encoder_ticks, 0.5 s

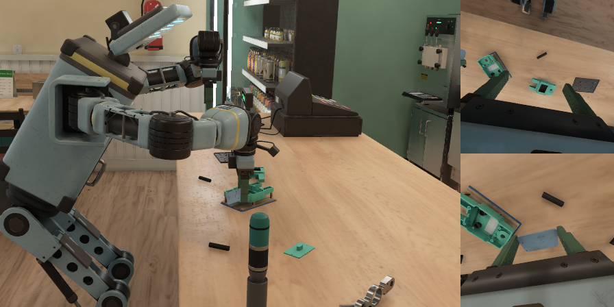R joints 118 53 -91 108 -90 82 -124, 501 -248 86, 1 11 -99, -3 -99 -11, 78. L joints 125 26 -64 110 105 -115 88, 420 101 288, 0 0 -100, 0 100 0, 110. Torso joints 352. Base. Camera 304 -1663 578, 11 96 -26, 99 -11 2
3387,2655,1013,3271,1027,2982,635,78,3473,2348,1325,3303,3238,740,3050,110,352,0,0,2048

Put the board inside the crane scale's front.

3390,2414,1012,3127,1005,3025,427,71,3462,2351,1320,3308,3231,747,3048,110,358,0,0,2048
